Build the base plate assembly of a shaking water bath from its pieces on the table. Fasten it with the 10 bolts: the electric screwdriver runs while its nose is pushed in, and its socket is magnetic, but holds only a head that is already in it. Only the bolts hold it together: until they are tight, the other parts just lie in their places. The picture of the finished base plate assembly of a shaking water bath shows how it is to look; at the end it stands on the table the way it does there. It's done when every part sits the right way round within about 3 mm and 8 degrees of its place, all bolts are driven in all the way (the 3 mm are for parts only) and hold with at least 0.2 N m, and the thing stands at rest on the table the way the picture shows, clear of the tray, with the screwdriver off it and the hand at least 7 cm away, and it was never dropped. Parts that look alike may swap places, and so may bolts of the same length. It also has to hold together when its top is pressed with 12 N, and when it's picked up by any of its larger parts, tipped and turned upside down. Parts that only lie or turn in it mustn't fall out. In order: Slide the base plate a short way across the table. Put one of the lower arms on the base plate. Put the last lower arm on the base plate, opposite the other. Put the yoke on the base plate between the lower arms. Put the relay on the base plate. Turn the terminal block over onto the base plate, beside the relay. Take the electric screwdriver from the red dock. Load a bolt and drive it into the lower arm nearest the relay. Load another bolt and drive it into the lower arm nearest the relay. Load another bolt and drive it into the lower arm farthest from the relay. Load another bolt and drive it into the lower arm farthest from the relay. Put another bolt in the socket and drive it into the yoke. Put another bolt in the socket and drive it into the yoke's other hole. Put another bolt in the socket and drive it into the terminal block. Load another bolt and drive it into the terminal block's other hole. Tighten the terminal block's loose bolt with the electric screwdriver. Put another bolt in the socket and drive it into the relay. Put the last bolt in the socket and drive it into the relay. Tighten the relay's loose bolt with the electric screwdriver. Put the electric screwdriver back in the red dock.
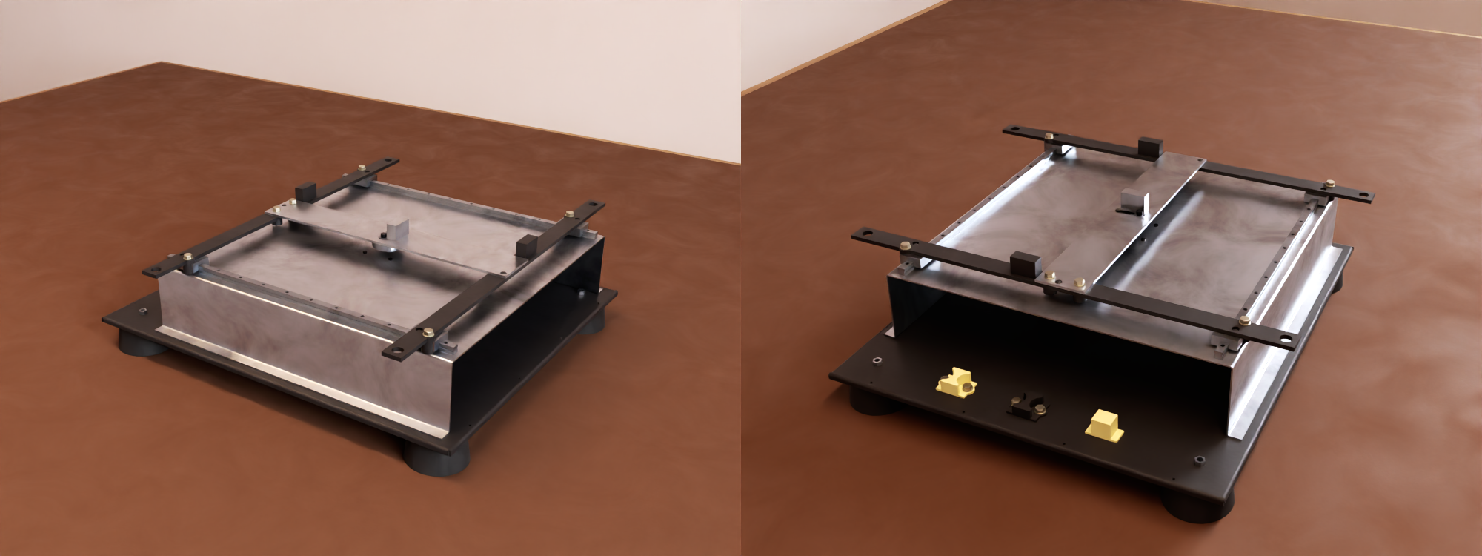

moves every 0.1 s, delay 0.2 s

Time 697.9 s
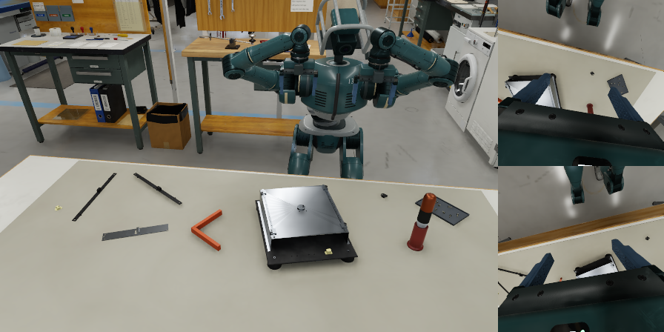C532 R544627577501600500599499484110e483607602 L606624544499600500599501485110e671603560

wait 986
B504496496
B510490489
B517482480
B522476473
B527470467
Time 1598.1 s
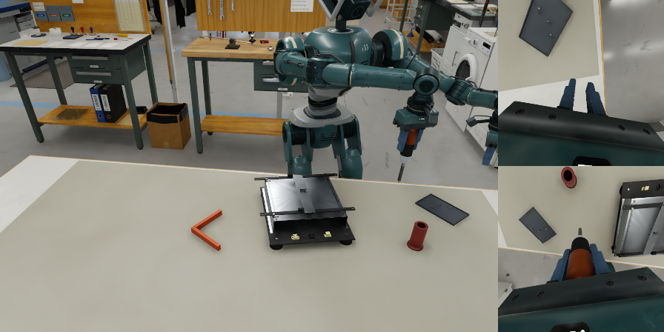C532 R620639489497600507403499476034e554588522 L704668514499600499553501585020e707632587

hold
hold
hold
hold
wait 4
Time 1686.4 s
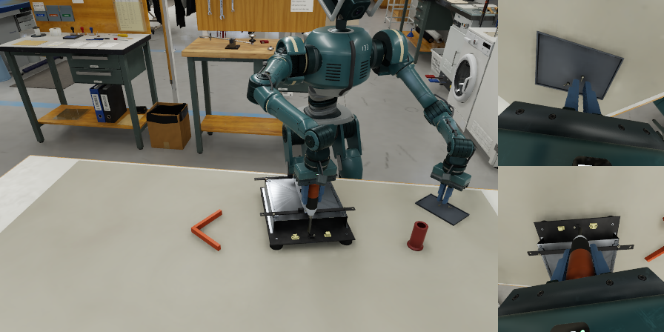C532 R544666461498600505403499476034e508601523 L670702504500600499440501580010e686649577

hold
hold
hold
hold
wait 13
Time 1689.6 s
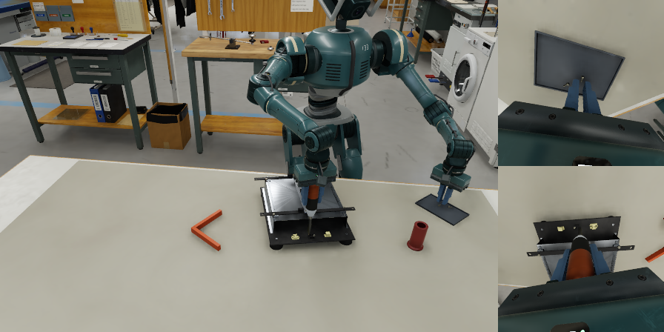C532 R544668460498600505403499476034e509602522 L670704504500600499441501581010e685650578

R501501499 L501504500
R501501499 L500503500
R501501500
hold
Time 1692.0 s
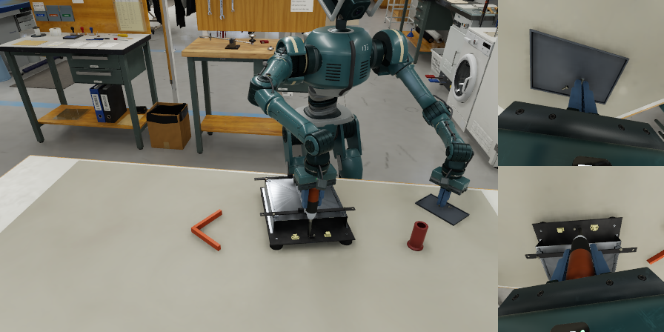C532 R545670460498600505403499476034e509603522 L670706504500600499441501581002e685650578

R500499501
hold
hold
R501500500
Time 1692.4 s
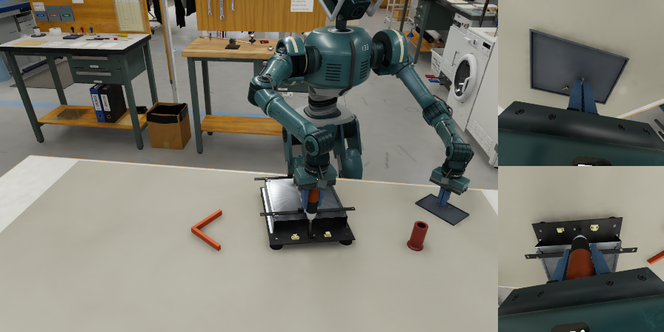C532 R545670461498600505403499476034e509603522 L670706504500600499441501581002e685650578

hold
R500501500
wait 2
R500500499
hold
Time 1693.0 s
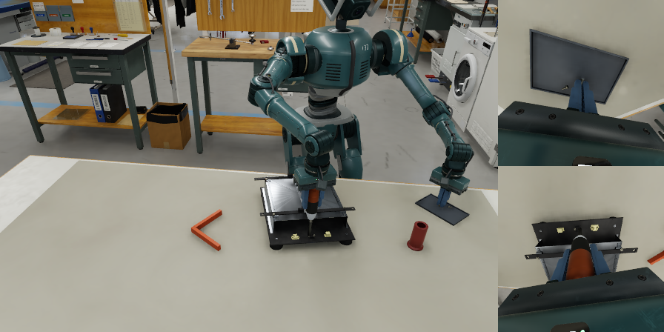C532 R545670460498600505403499476034e509603522 L670706504500600499441501581002e685650578

R500500500
hold
hold
hold
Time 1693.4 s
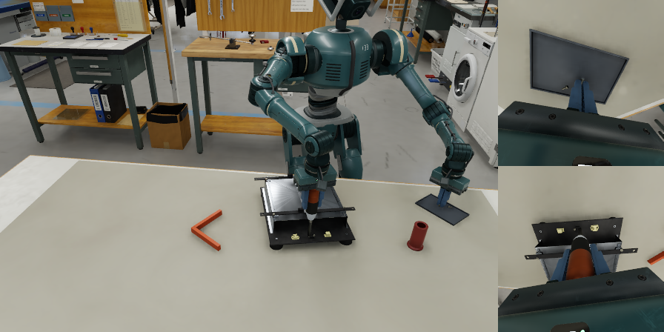C532 R545671460498600505403499476034e509604522 L670706504500600499441501581002e685650578

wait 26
R500500500
hold
hold
hold
hold
hold
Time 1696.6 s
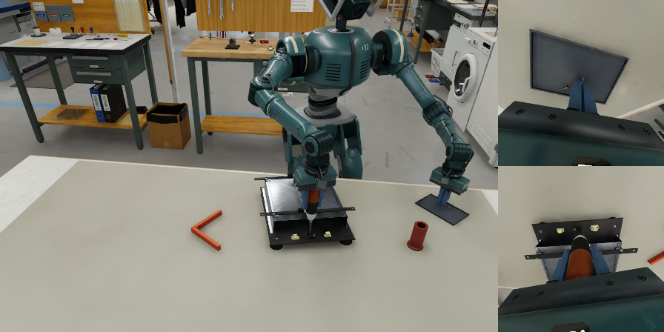C532 R545671460498600505403499476034e509604522 L670706504500600499441501581002e685650578

hold
hold
hold
hold
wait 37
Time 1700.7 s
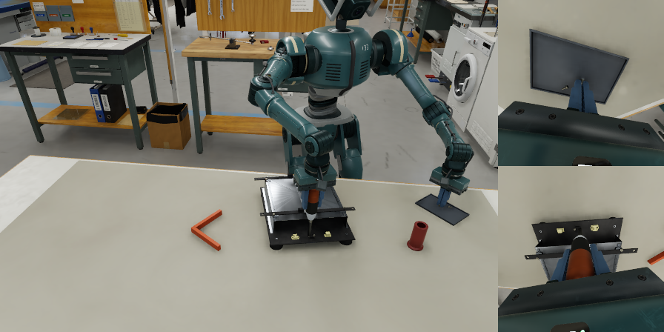C532 R545671460498600505403499476034e509604522 L670706504500600499441501581002e685650578

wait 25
L499498500
L497494499499501502500
R500501500 L489488496498502505500
R500503500 L480483493497503510500e501497497
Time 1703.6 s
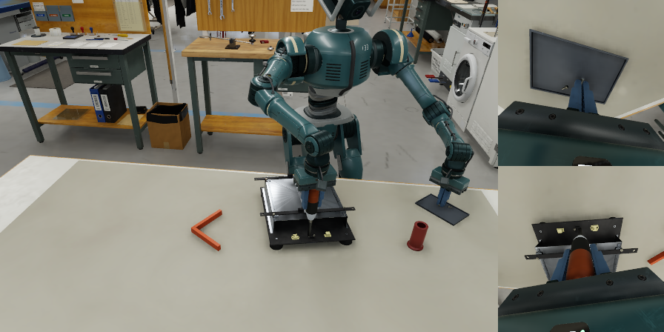C532 R545671460498600505403499476034e509604522 L670705504499600499442501581002e685650578

R500504500 L466480489496505517500
L456479486493506524500
L448482484490508529500
R500503500 L446485484488509532500
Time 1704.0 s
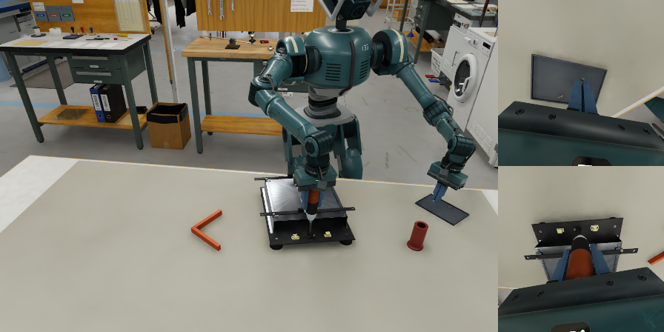C532 R545671460498600505403499476034e510604522 L660699501482598494447495584002e685650577

L444487483486509534500
R500504500 L443485482485508535500
L444484483484507534500
R500504500 L446484483484506533500
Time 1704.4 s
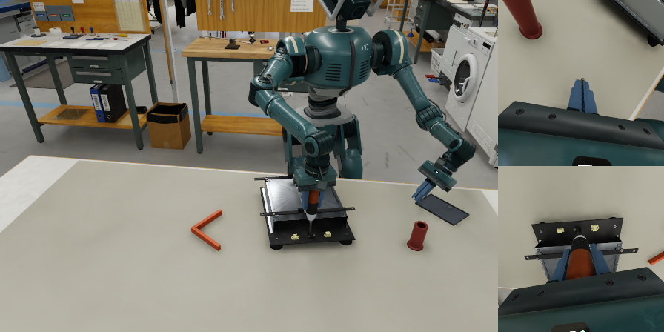C532 R545671460498600505403499476034e510604522 L634691493434573483464489593002e675656577

R500504500 L449485483485504529500
L452486484487503525500
L460488488490502519500
R500504500 L469489491493501513500
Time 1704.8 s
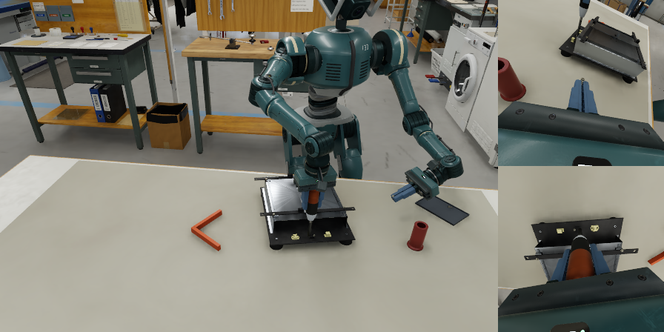C532 R545671460497600505403499476034e510604522 L613685487409534477474496596002e661658573

L479492494496501507500
R500505500 L487496495
L493499497
R499504500
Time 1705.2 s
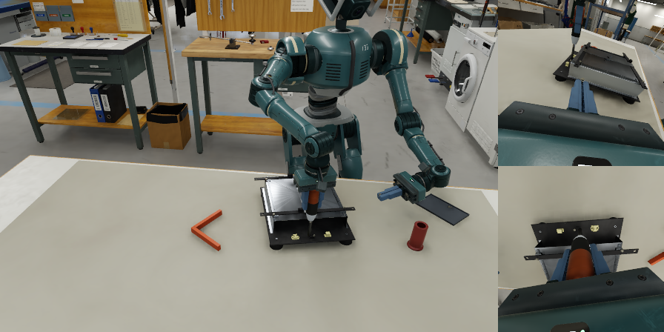C532 R545671460498600505403499476034e510604522 L603681484405520476476499597002e655657570

hold
L500501500500500500500
R500504501
hold
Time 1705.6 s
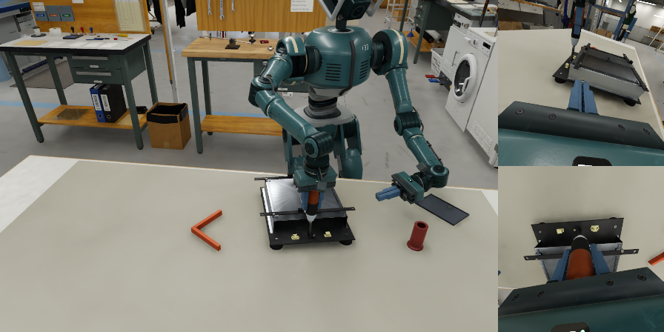C532 R545672460498600505403499476034e510604522 L602681484405520476476499597002e654657570

R500504500
hold
hold
hold
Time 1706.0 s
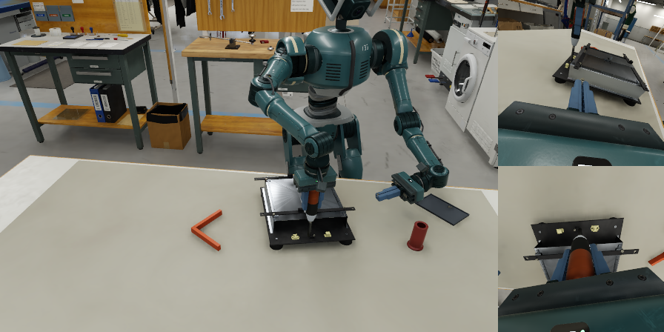C532 R545672460498600505403499476034e509604522 L602681484405520476476499597002e654657570

R500504501
hold
hold
R499504501
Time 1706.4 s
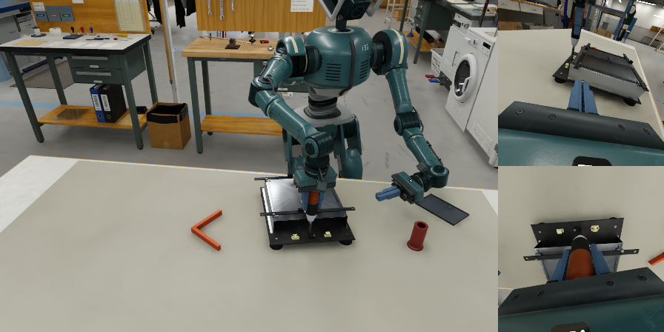C532 R545672460497600505403499476034e509604522 L602681484405520476476499597002e654657570

hold
hold
hold
R500504500
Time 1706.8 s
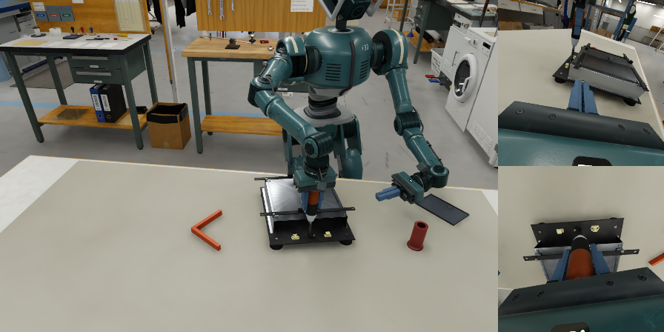C532 R545672460498600505403499476034e509604522 L602681484405520476476499597002e654657570

hold
hold
hold
hold
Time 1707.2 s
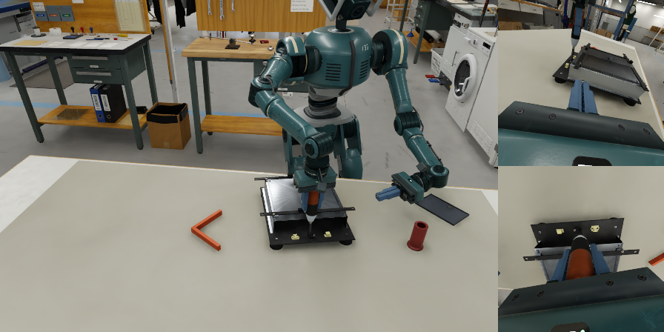C532 R545672460498600505403499476034e510604522 L602681484405520476476499597002e654657570

R499504501501500500500
hold
hold
hold
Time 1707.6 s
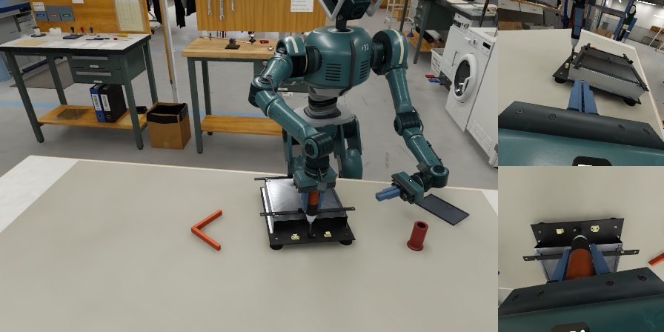C532 R545672460498600505403499476034e510604522 L602681484405520476476499597002e654657570

R500501501
R500497501
R500493501
R500490501
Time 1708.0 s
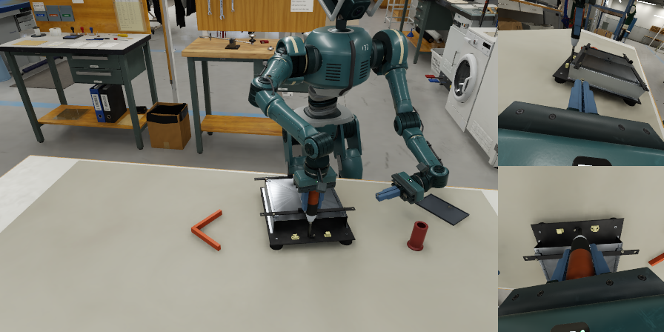C532 R545672460498600505403499476034e510604522 L602681483405520476476499597002e654657570

R502486501
R504487501
R507492500
R509496500
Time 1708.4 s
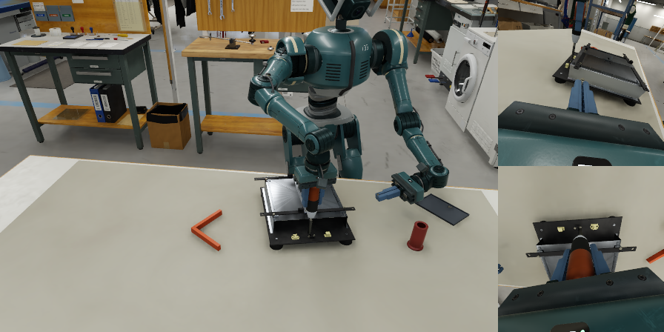C532 R545668461497600506403499476034e509602522 L602681483405520476476499597002e654657570

R509499501
R506502501
R502504500
R500504500
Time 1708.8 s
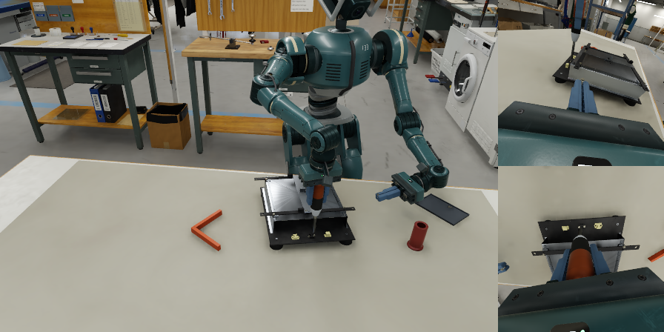C532 R548667461497600506403499476034e511602522 L602681483405520476476499597002e654657570

R500503500
R501502501
R501502500
hold
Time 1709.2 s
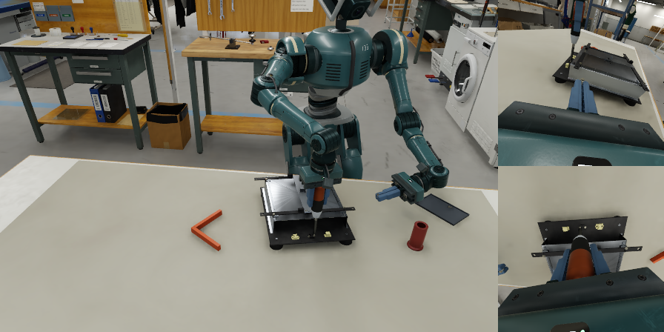C532 R549669461498600506403499476034e511603522 L602681483405520476476499597002e654657570

R500501500
R500501500
R500501500
hold
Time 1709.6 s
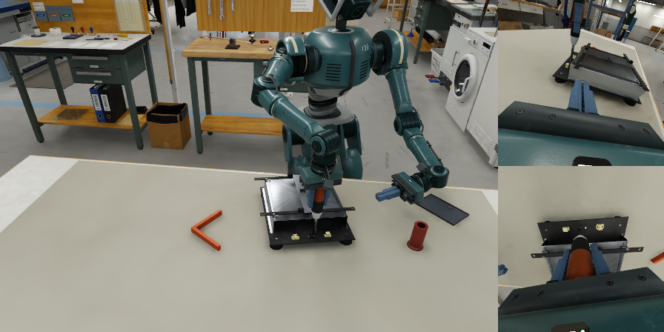C532 R549670461498600506403499476034e512604521 L602681483405520476476499597002e654657570

hold
hold
hold
hold
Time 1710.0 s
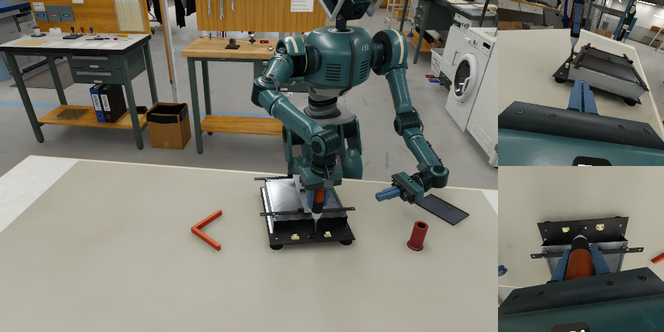C532 R549670461497600506403499476034e512604521 L602681483405520476476499597002e654657570

hold
hold
hold
hold
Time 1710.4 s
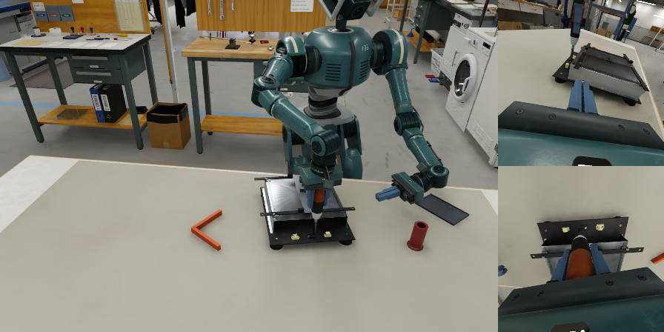C532 R549670461497600506403499476034e512604521 L602681483405520476476499597002e654657570

hold
hold
hold
hold
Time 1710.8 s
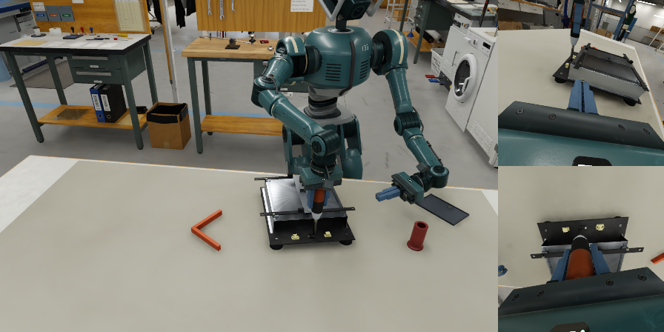C532 R549670461497600506403499476034e512604521 L602681483405520476476499597002e654657570

hold
hold
hold
hold
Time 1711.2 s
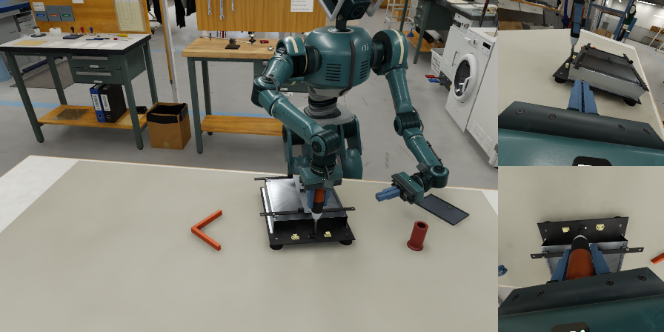C532 R549670461497600506403499476034e512604521 L602681483405520476476499597002e654657570

hold
hold
hold
hold
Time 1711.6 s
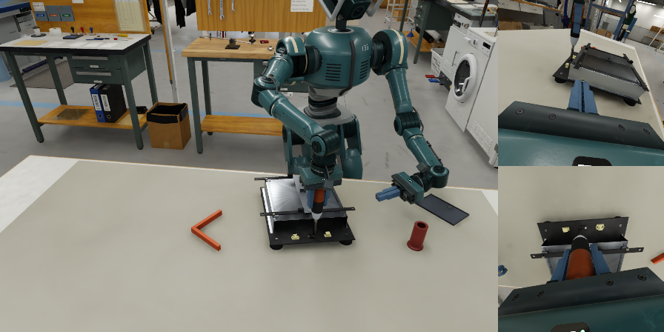C532 R549670461497600506403499476034e512604521 L602681483405520476476499597002e654657570

hold
hold
hold
hold
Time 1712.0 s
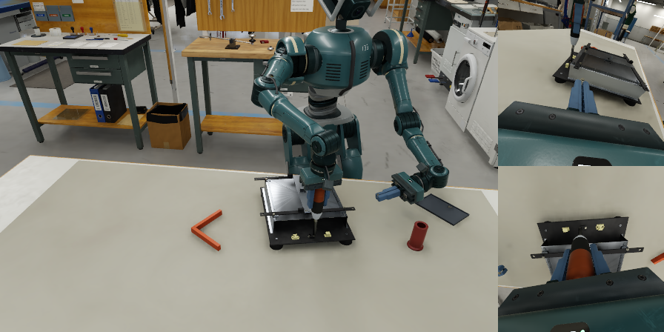C532 R549670461497600506403499476034e512604521 L602681483405520476476499597002e654657570

hold
hold
hold
hold
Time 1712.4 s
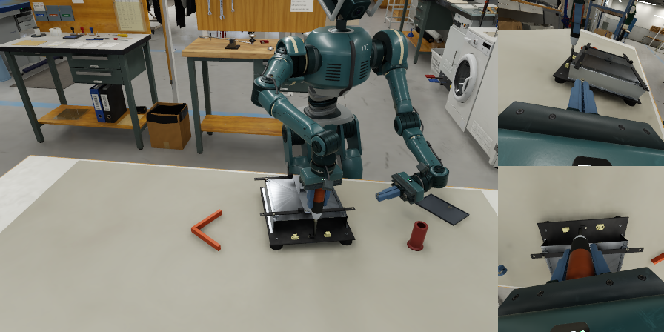C532 R549670461497600506403499476034e512604521 L602681483405520476476499597002e654657570

hold
hold
hold
hold
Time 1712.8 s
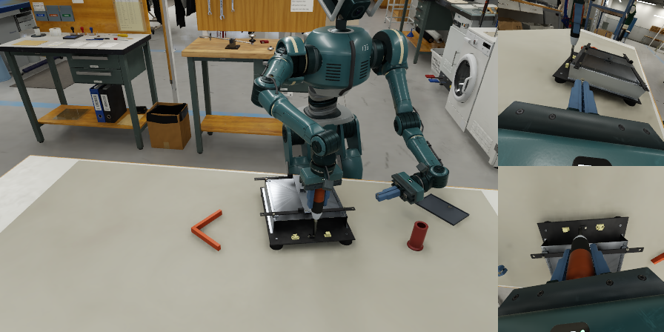C532 R549670461497600506403499476034e512604521 L602681483405520476476499597002e654657570

R500499500
R500498500
hold
R500499499
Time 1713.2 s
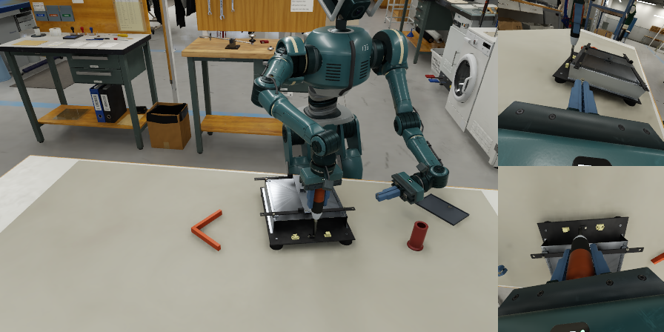C532 R549670461497600506403499476034e512604521 L602681483405520476476499597002e654657570

hold
hold
hold
R500499501
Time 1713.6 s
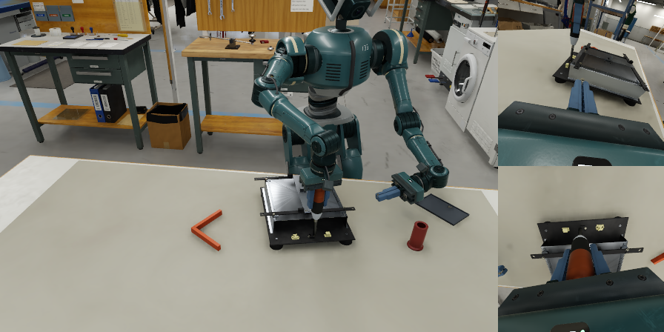C532 R549670460498600506403499476034e512604521 L602681483405520476476499597002e654657570

hold
hold
hold
hold
